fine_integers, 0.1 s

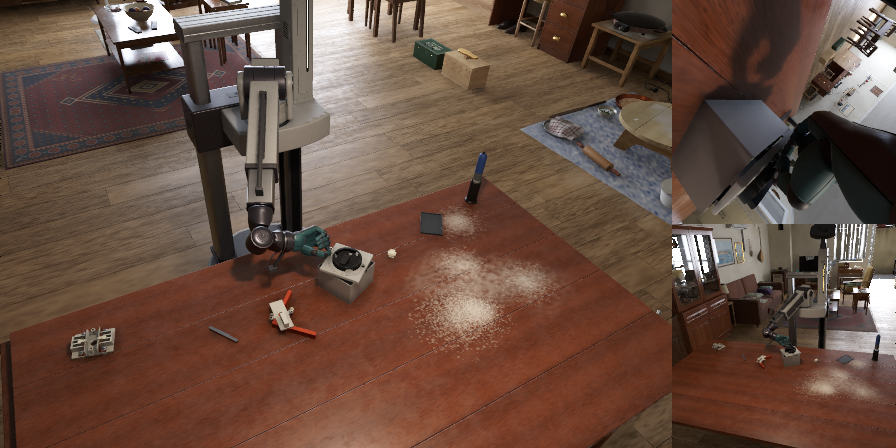R 594 -22 872, 73 67 -14, -68 67 -30, 0, tips 19 41 104, 20 54 103, 6 32 75, -8 29 67, -17 31 60. Base. Camera 1515 -552 1919, -65 38 -66, 48 88 3
59448,-2236,87213,-8627,14846,3260,0,1856,4079,10357,2000,5368,10277,642,3250,7497,-816,2901,6720,-1721,3100,5995,0,0,0

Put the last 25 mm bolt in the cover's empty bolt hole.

59453,-2219,87191,-8623,14837,3269,0,1898,4374,10170,2029,5249,10132,641,3253,7513,-779,2925,6573,-1601,3119,6007,10,-18,-1
